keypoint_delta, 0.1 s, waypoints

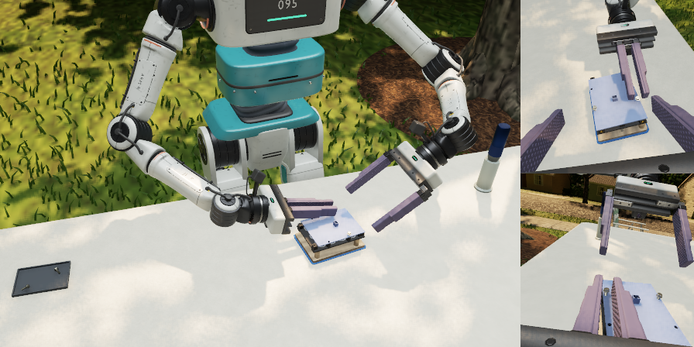R 164 764 885, 94 20 26, 27 -2 -96, 14. L 237 725 846, -76 61 -22, -28 0 96, 128. Base. Camera 831, 0 60 80, 100 0 0

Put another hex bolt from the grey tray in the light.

R496490499500500500500500500 L499500500501501500500500500 B500500500
